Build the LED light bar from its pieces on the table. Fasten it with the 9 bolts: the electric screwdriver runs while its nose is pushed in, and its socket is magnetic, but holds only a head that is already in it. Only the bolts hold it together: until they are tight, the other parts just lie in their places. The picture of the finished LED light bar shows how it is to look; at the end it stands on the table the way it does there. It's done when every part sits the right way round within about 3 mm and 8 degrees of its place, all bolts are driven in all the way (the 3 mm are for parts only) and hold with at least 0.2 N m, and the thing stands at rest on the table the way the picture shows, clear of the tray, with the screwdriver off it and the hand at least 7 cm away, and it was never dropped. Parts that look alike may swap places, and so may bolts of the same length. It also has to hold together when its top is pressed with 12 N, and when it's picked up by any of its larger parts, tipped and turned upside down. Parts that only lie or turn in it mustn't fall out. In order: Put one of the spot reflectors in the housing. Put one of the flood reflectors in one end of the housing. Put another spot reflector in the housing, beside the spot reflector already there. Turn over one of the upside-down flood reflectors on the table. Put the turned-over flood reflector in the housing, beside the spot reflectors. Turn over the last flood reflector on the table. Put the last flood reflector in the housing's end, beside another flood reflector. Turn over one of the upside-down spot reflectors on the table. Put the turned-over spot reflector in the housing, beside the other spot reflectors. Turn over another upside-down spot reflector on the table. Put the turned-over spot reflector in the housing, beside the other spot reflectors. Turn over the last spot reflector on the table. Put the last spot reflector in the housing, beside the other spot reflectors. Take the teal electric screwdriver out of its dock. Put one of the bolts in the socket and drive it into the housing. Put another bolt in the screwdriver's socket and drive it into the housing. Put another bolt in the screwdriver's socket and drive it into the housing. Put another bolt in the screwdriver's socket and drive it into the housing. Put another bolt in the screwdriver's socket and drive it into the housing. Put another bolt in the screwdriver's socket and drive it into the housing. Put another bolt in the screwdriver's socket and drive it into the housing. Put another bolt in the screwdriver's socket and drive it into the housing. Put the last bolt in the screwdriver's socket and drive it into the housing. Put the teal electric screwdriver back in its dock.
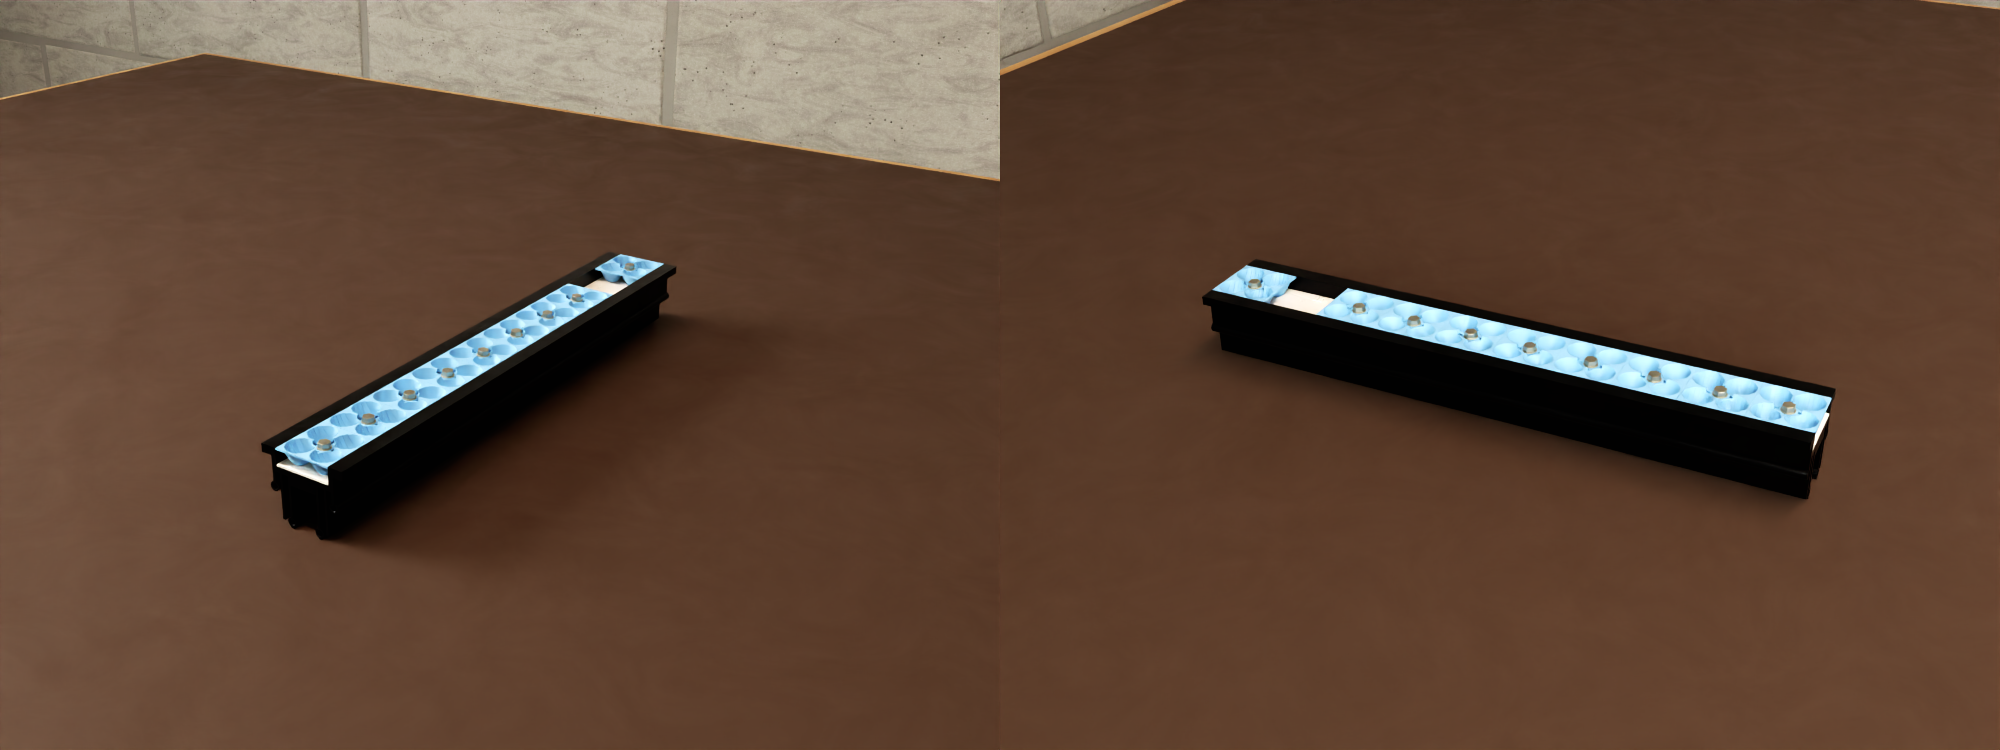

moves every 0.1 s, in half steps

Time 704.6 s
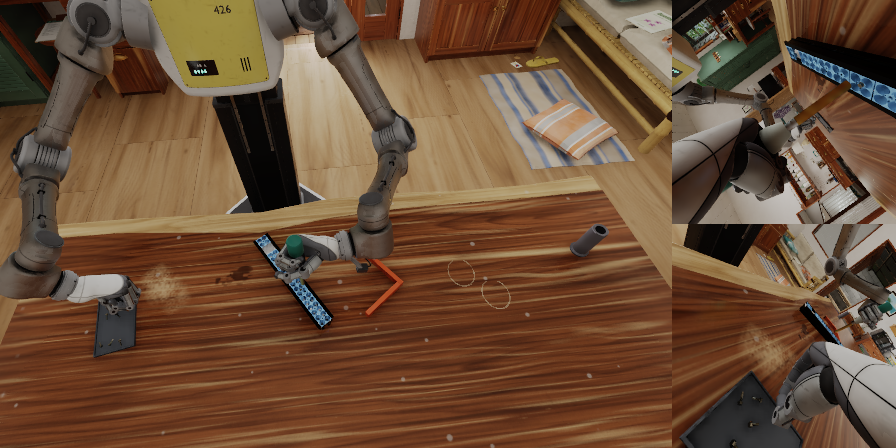C556 R365711327508596473589505545000t519545623i520556624m507547572r489545564e311658408 L465673327437504423577496437000t522437616i521460574m506461574r490465568e538669434

R526490523482498489500t500504498
R524490524482498489500i501496498
R525490526482500489500
R527490525482500489500
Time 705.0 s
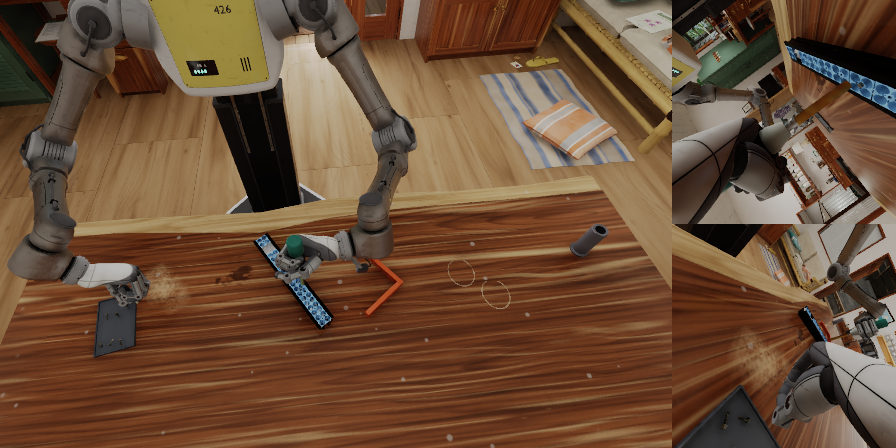C556 R370709331514592462589505545000t519545623i520556624m507547572r489545564e309662417 L465673327437504423577496437000t522437616i521460574m506461574r490465568e538669434

R527492525481498487500 Lr499491491
R526494523482498489500
R526492523482500489500
R526492523482500489500
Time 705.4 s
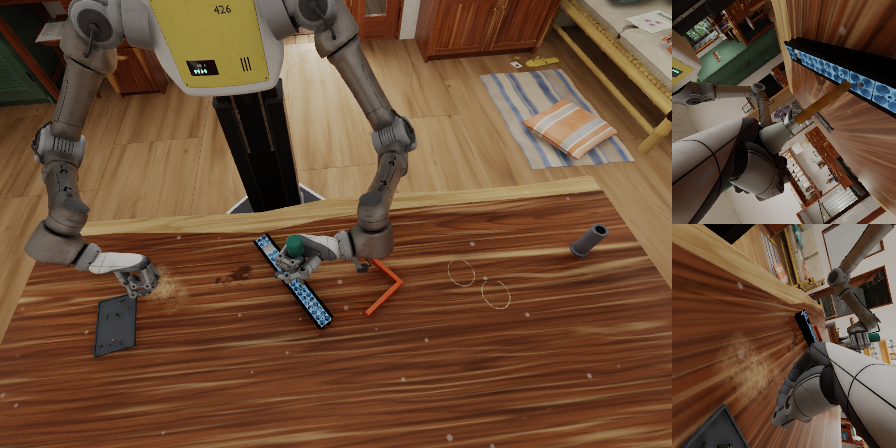C556 R377707335522583450589503545000t519545623i520556624m507547572r489545564e308666426 L465673327437504423577496437000t522437616i521460574m506461574r490465568e538669434

R526492523482500489500
R526492523482498489500 L499492503
R526492523482498489500 L493478504
R526492523480500490500 L483462507e512488490
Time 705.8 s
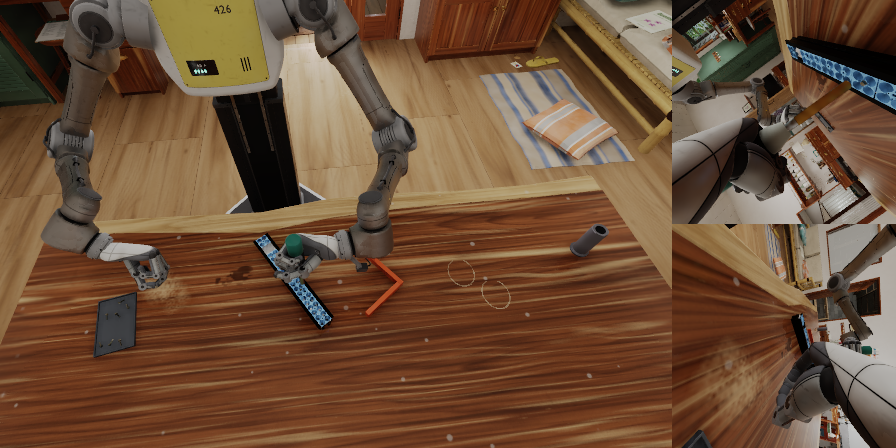C556 R382705339529574439589502545000t519545623i520556624m507547572r489545564e310669435 L465671327437504423577496437000t522437616i521460574m506461574r490465568e538669434

R524492524479500488500 L468444512502504499500
R524492524479500488500 L450434516502506499500
R526492523482500489500 L429440522502510499500
R526492523482500489500e521520540 L412450526500510500500
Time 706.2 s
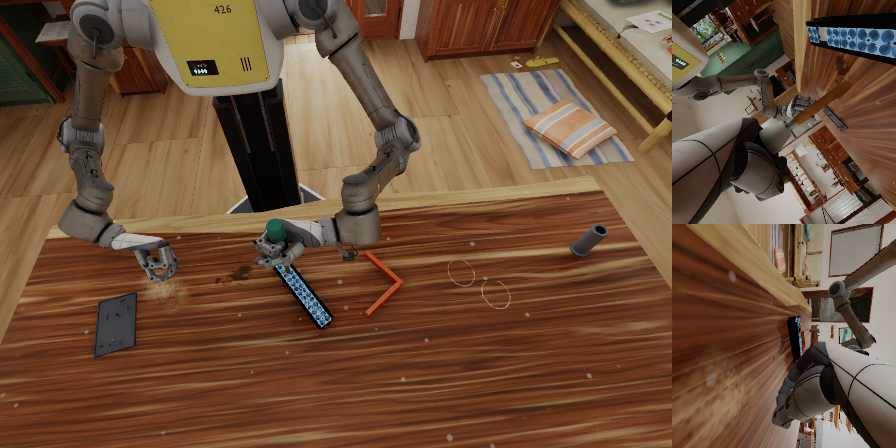C556 R388703343534562430590501544000t519545623i520556624m507547572r489545564e312673445 L454660330434504425575496433000t522437616i521460574m506461574r490465568e539667430

R526490521482500489500 L406458528500512500500
R524490522482500489500 L406466528500512500500e474496464
R526490523482500489500 L407478530502512499500
R526492523480500490500 L407488530502512499500
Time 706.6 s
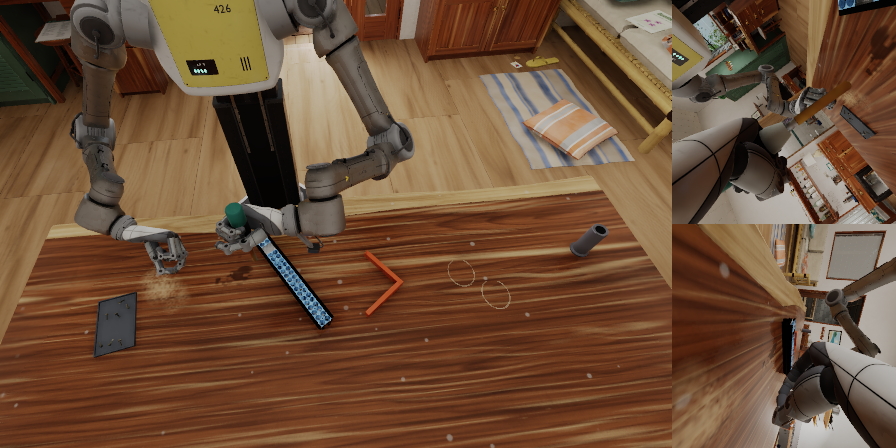C556 R393701347539550422590500544000t519545623i520556624m507547572r489545564e316676453 L434653336428504431569496428000t522437616i521460574m506461573r490465568e533667423

R528492521480500490500 L402492529500512500500
R528492521482500489500 L400494528499514498500
R528492523482500489500 L400498528499514498500
R529494524482500489500e520512531 L402500527502512499500
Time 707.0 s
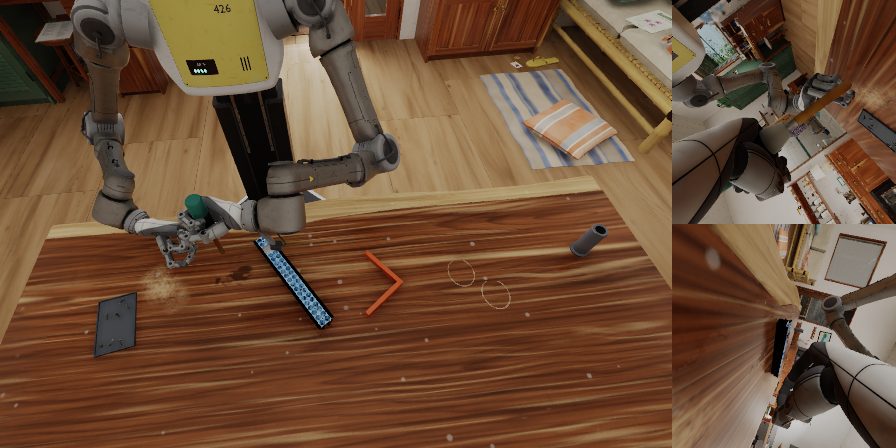C556 R399699350542538417590499544000t519545623i520556624m507547572r489545564e319678460 L415652341422504437563496422000t522437616i521460574m506461573r490465568e522668416

R528494523482500489500 L408500527502512499500
R523494518485500492500 L424504524502510499500
R516496512488500495500 L449516516501506497500
R511498507492500496500 L471526509499504498500
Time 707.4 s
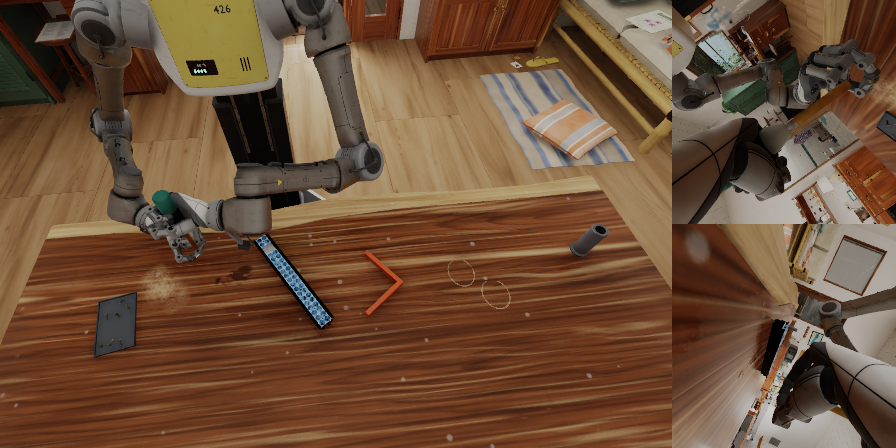C556 R404697354543524413590498544000t519545623i520556624m507547572r489545564e322680465 L396655346417504444556496417000t522437616i521460574m506461573r490465568e512670412

R506498505 L489524506
L501516502
L503506503
hold
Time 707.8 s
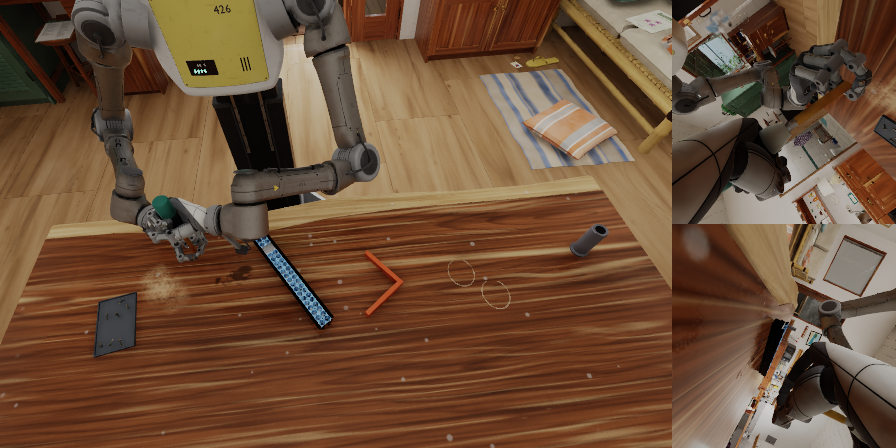C556 R404697354544522413590498544000t519545623i520556624m507547572r489545564e322680466 L394659347417504445555496417000t522437616i521460574m506461573r490465568e510671413

hold
hold
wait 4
Ri501496497
Rt501504499
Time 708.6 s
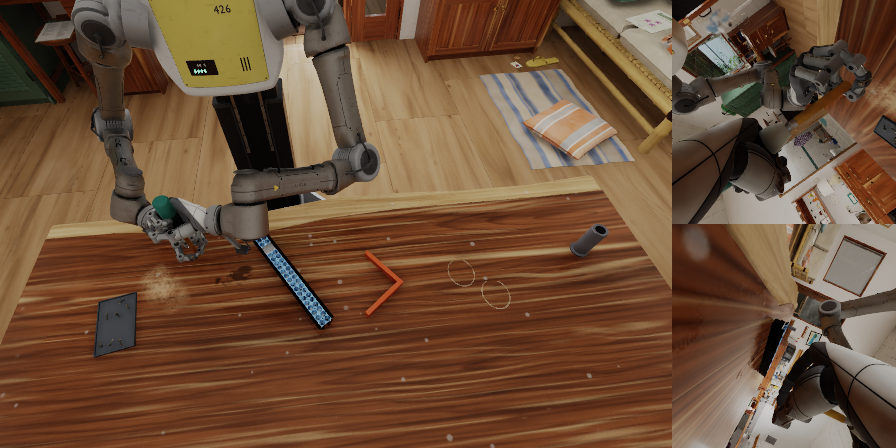C556 R404697354544522413590498544000t519545623i520556623m507547572r489545564e322680466 L394659347417504444555496417000t522437616i521460574m506461573r490465568e510671413

hold
hold
hold
hold
hold
hold
hold
Rt501503499
Lr499491490
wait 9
Lr499491491
hold
hold
hold
hold
Rt501503499
Rt501503499
Rt501503499
Rt501503499
Rt501503499
Rt501503499
Rt501503499
Rt501503499
Rt501503499i500496498
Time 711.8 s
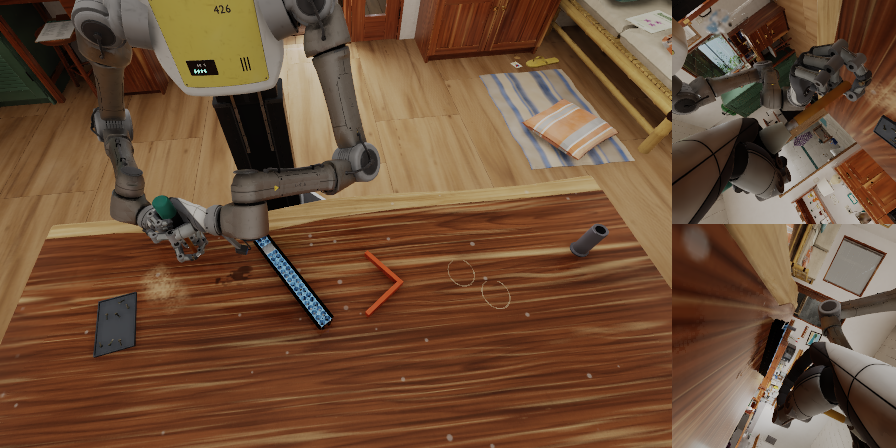C556 R404697354544522413590498544000t519546623i520557623m507547572r489545564e322680466 L394659347417504444555496417000t522437616i521460574m506461573r490465567e510671413

Rt501503499
Rt501503499
Rt501503499
Rt501503499
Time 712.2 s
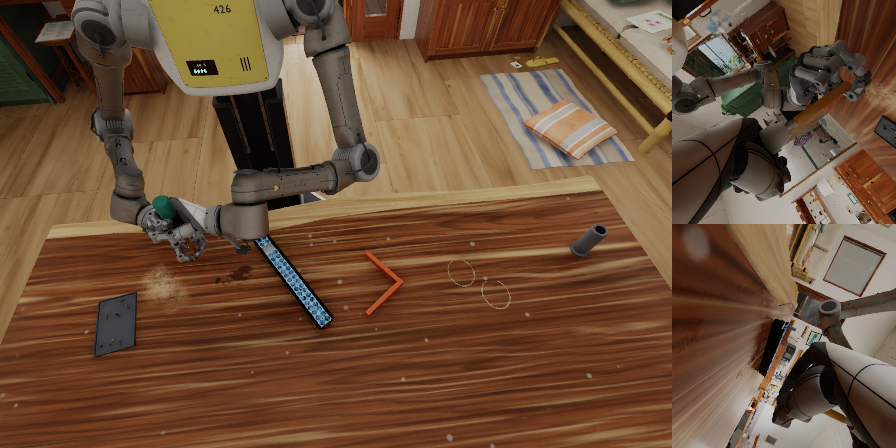C556 R404697354544522413590498544000t519546623i520557623m507547572r489545564e322680466 L394659347417504444555496417000t522437616i521460574m506461573r490465567e510671413

Rt501503499
Rt501503499
Rt501503499
Rt501503499 Lm500489491
Rt501503499
Rt501503499
Rt501503499 Li501494485
Rt501503499
hold
R501496502 L497498503500504500500
L491502505499506498500
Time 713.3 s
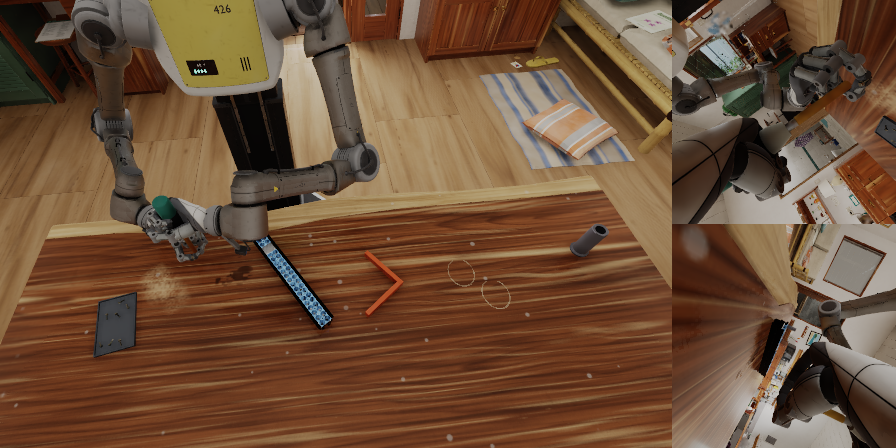C556 R404697354544522413590498544000t519546623i520557623m507547572r489545564e322680466 L394659347416504446554496416000t522437616i522460574m506461574r490465568e510671412

R501494502 L486504502497510499500
R501494502 L485504505496512499500
L489502504496510499500
L493500504497506499500
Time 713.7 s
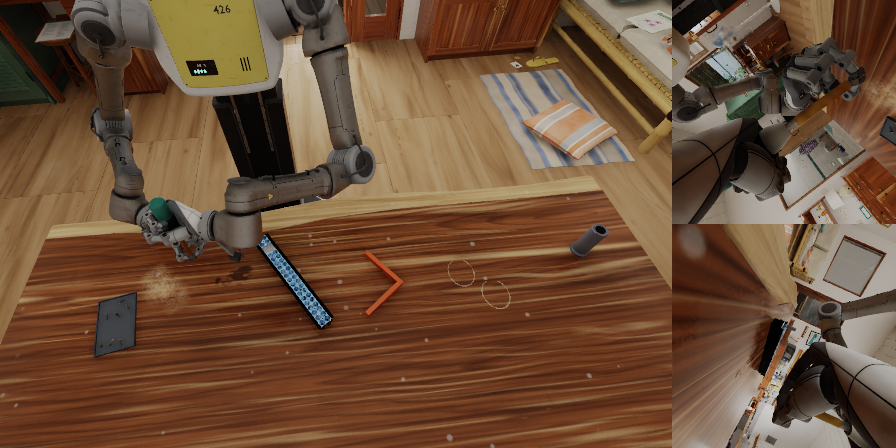C556 R404696354544522413590498544000t519546623i520557623m507547572r489545564e322680466 L391660347412502452548493413000t522437616i522460574m506461574r490465568e507670410

R503496501 Li500493486
hold
hold
R501498504
hold
